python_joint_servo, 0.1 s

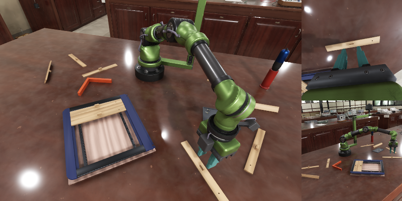R joints -37 63 -9 41 -19 92 54, 497 329 71, 0 0 -100, 77 64 0, 32. Camera 785 231 508, -72 -20 -66, -29 96 2
arm.servo_j([-0.642, 1.097, -0.155, 0.712, -0.338, 1.599, 0.939])
arm.gripper.move(0.032)

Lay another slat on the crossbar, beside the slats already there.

arm.servo_j([-0.639, 1.123, -0.147, 0.735, -0.316, 1.536, 0.962])
